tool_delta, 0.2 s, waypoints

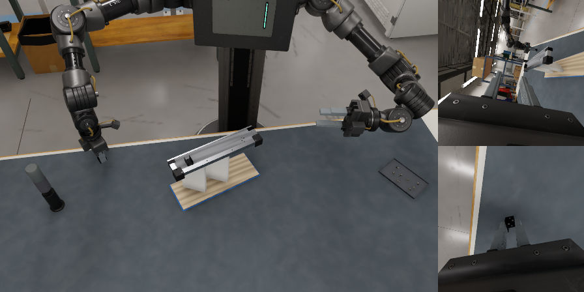R -415 1044 774, 1 100 -1, 62 -1 -78, 18. L 304 775 718, -100 0 5, 0 100 0, 38. Base. Camera 1099, 0 78 62, 100 -1 0

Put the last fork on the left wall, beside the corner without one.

R525525480498501490497 L499500500500499500500 B500500500
